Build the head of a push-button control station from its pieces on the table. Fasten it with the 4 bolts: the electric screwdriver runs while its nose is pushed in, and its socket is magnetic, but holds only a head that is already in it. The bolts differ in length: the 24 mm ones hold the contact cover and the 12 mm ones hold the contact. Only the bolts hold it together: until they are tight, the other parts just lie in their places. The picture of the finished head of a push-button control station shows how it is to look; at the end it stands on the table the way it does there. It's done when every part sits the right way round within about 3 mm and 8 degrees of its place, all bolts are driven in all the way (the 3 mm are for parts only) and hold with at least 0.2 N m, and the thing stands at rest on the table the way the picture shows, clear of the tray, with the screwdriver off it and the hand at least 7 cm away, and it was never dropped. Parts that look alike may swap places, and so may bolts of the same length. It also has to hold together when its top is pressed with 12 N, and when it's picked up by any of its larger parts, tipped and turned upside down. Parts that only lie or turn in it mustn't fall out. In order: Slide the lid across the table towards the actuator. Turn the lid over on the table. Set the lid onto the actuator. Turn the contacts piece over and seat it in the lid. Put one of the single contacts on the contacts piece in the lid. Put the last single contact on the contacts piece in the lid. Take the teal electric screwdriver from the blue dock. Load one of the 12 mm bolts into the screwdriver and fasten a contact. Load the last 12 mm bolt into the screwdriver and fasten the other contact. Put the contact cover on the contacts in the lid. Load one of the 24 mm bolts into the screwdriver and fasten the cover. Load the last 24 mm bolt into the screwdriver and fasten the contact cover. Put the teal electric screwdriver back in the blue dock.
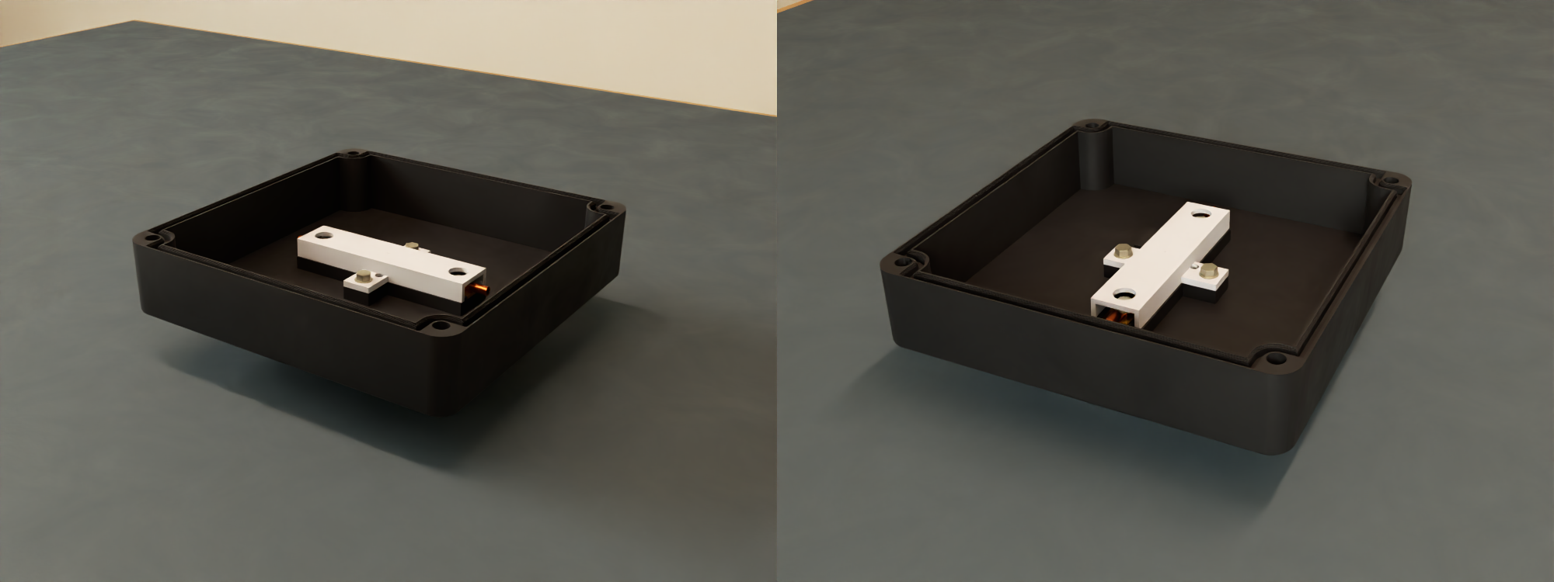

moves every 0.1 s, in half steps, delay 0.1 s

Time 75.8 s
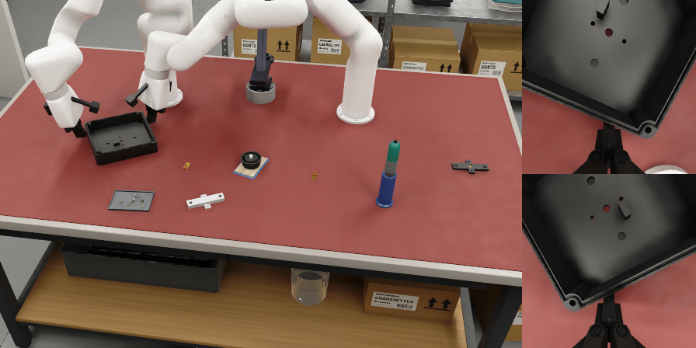C540 R357770616521598508490510401000e408640657 L409771638479597491425490565000e518669641

R515512511 L487508495
hold
hold
hold
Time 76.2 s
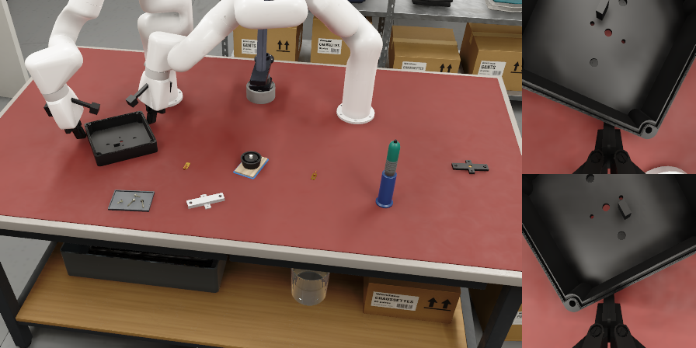C540 R357771616521598508490510401000e409640655 L409772638479597491425490565000e518669641

hold
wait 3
R513512511 L491502495
R507512507 L498502496
R500504502 L508494497
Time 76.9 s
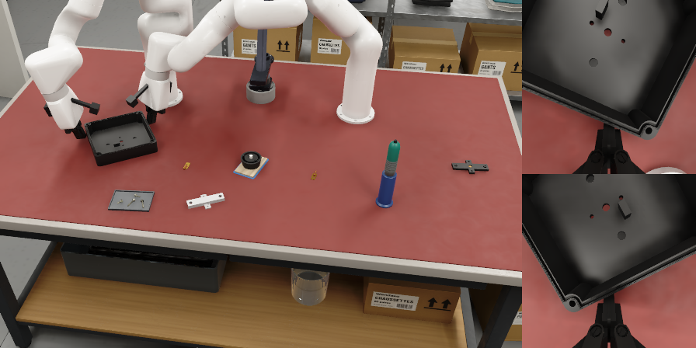C540 R357771616521597508490510401000e409640655 L409772638478597491425489565000e518669641

R491488495 L518482498
R486462483 L522460494
R490436477 L519438490
R500426478 L515426485
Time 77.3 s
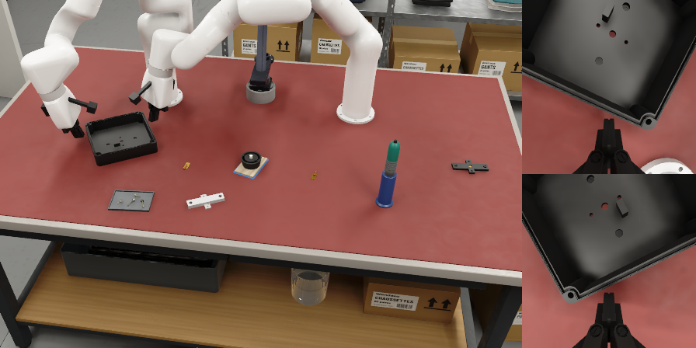C540 R355768614522597509490511401000e408640655 L412768637477597490425489565000e521664641

R500420478 L515420485
R501432484 L513432487
R501450488 L509450489
R503472494 L505472491
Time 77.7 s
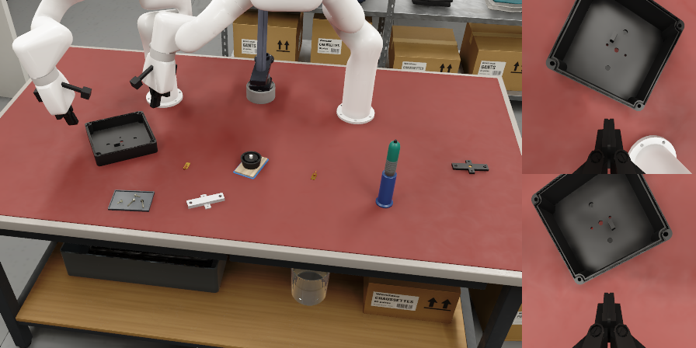C540 R355753610522597508490511401000e405637670 L415752634477597490425488565000e528657641

hold
R500498500
hold
hold
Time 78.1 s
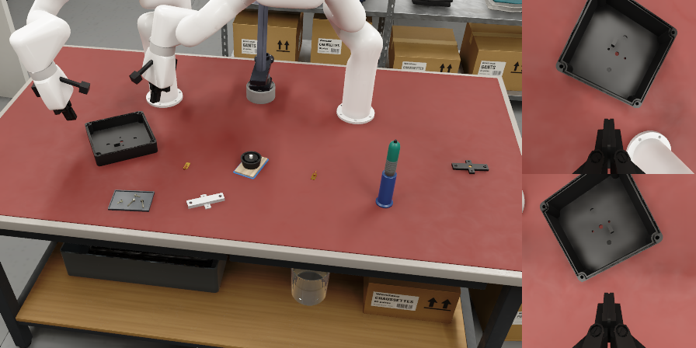C540 R356749609522597509490512401000e404637673 L416749633477597490425489565000e530655641

hold
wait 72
R502500500500500500532 L500500500500500500540
R506502497498498500500 L508498495500500500540
R514504495498496502500 L517498490500502500540
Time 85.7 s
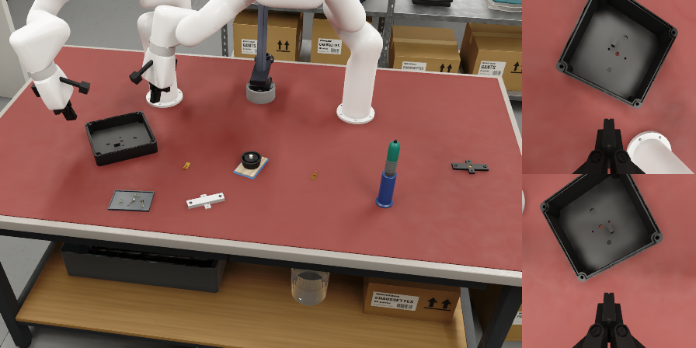C540 R356749609522597509490511401000e404637673 L416749633477597490425489565000e530655641

R525506490496492502500 L532498481500504498540
R535508485494488505500 L550502473500506496537
R548510479495482507500 L565498464500508498500
R560514476493480509500 L578496457500510498500
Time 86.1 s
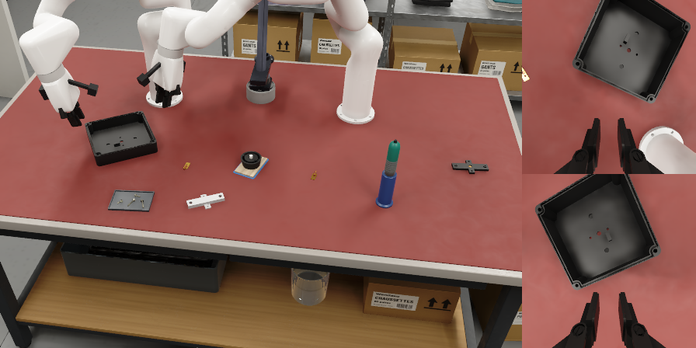C540 R362751607519598508497508400030e404637677 L424749628478597491427490567028e534652640

R570516473491476509500 L588498454500512496500
R570518475491476511500 L592500457499512494500
R572516471493476511500e493502513 L596500457499512494500
R574518473493476511500 L596498457500512496500
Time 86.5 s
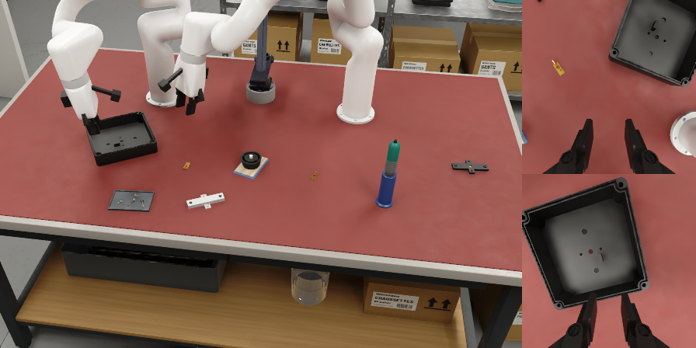C540 R376754601511599505514503401032e403637682 L444748619480598492433493573042e547644640

R570516471493476509500 L595498459500512496500
R566518476495476509500 L595500461500510496500
R558514479495480509500 L599498461500510496500
R545512484495486507500 L597500463499512494500
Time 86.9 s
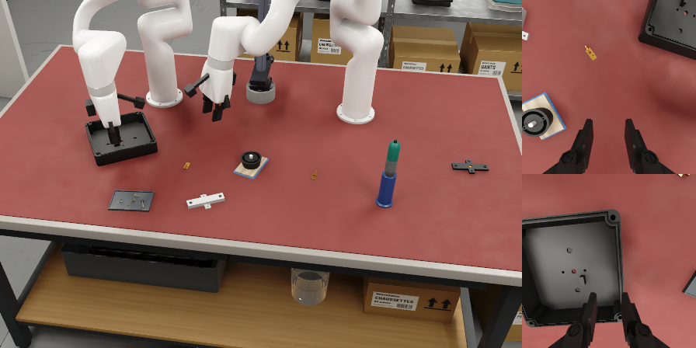C540 R391758595503600502532501405032e403637680 L464748610482598492439495579042e560639645

R531508487496490504500 L595500465499512494500
R520506494498492502500 L599504465499512494500
R510500495 L599504465500512496500
L598502469500512496500
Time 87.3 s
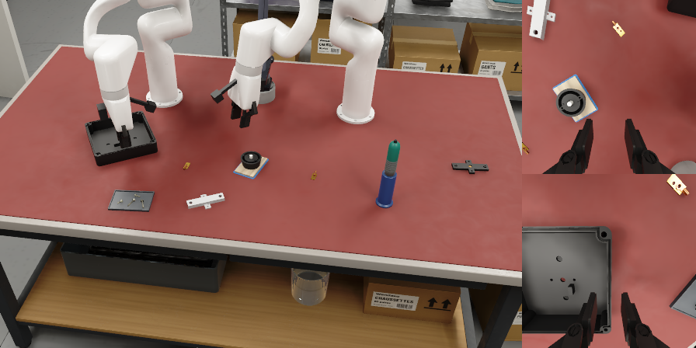C540 R397759593500600500538500408032e405637678 L486748602484599493447497584042e571636653

L598500469500510496500
L598502471500510496500
L600504473500512496500
R500500500 L602504474499512494500
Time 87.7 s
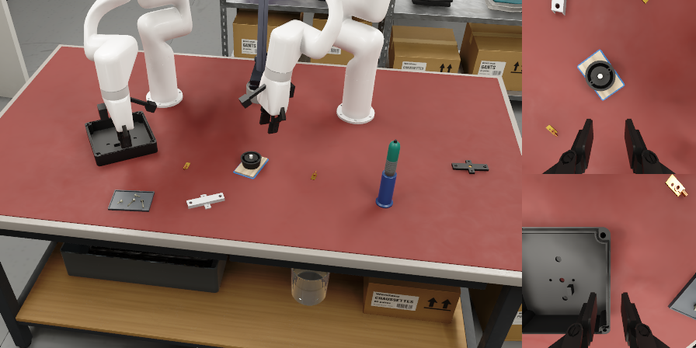C540 R397759593501600500538500408032e405637678 L507748596486599494454499589042e581636661

L598504475499512494500
L598502477500512496500
L600504477500512496500
L602504476499512494500
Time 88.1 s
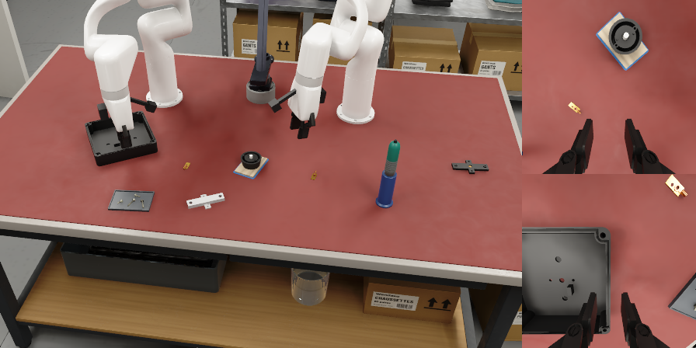C540 R397759593501600500538500408032e405637678 L529749591488599495462500593042e589638668

L603506480501510494500
L603504482502510496500
L603506482500512496500
L603506482499512494500
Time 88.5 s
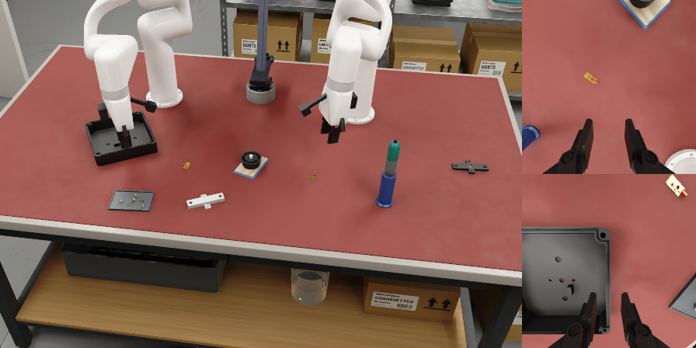C540 R397759593501600500538500408032e405637678 L548750587490599496469500595042e592640675

L599508487499512494500
L603506486500510496500e503502506
L603508488502510496500
L603508486499512494500
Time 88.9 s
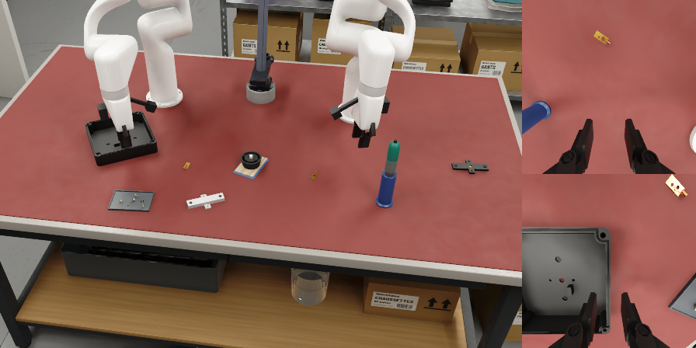C540 R397759593501600500538500408032e405637678 L573752584492600497479501598042e593642678

L602508491499512494500
L606506490499512494500
L606508492501512494500
L606508494502510496500
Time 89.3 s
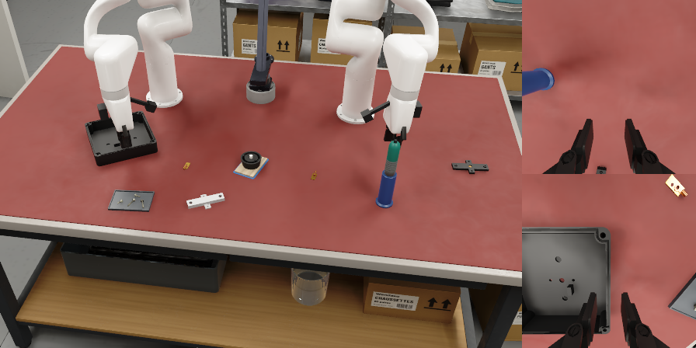C540 R397759593501600500538500408032e405637678 L595754582495600498489502599042e592641675

L608508494500510496500
L604510496500512496500
L604512500501512494500
L603512503501512494500
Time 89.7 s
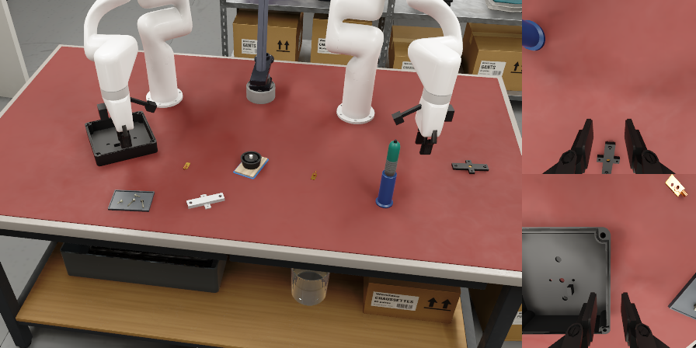C540 R397759593501600500538500408032e405637678 L618756581497600499497501600042e591638667

L597516501500510496500
L583518502500508498500
L565520504500506498500
L548518502500506496500
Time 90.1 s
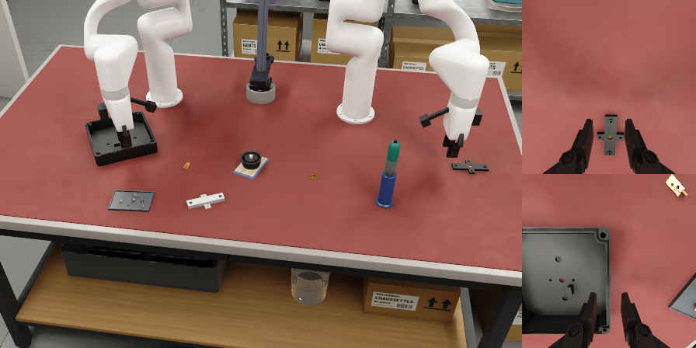C540 R397759593501600500538500408032e405637678 L638759582498600500504501600042e589637654

L528516499
L512512501
L504508500
hold
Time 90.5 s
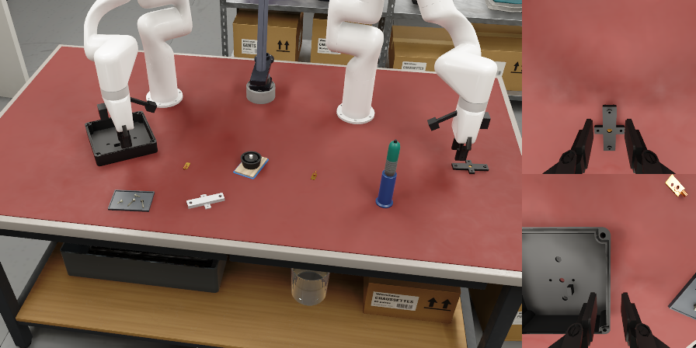C540 R397759593501600500538500408032e405637678 L643762583500600499507501600042e586637643

hold
hold
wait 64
R500510500
R500522500
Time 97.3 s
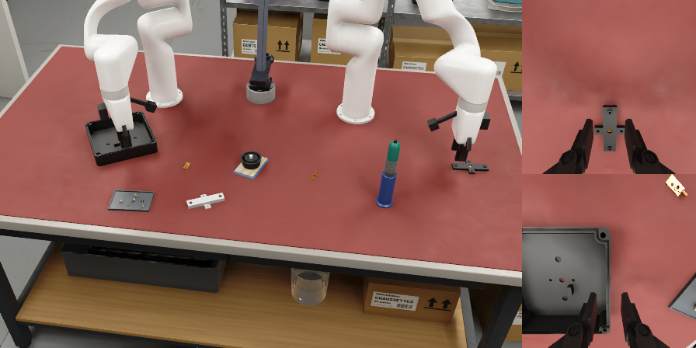C540 R397759593501600500538500408032e405637678 L643763583500600499507501600042e586637643

R502538502500500502500
R502550500
R502552504
R498540504
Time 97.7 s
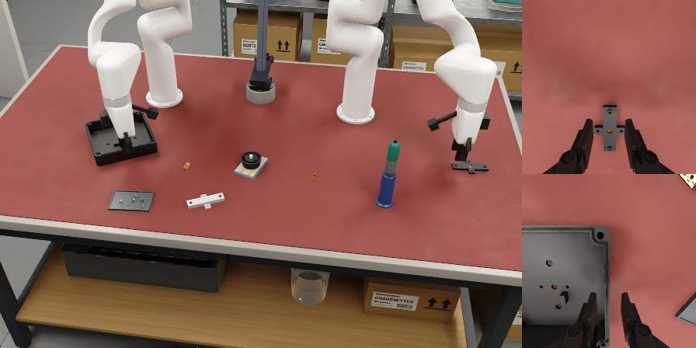C540 R398767593500600500538500408032e409637670 L643763583500600499507501600042e586637643

R498524500
R500514500
R500508500
hold
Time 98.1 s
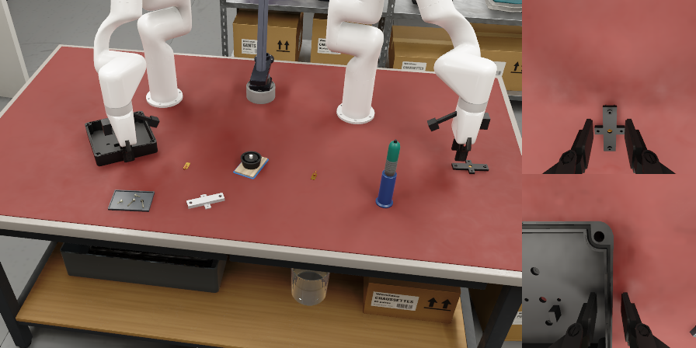C540 R397773593500600500538500408032e414638663 L643763583500600499507501600042e586637643

hold
R500500500500500500468
hold
hold
